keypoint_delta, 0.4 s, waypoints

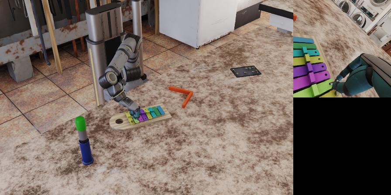R -78 920 1145, 11 99 10, 79 -3 -61, 0, tips 13 29 104, 13 48 106, 5 37 60. Base. Camera 967, -2 58 82, 100 3 0

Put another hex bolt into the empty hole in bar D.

R498505499506500498499501503t500502499i500498499m500500500
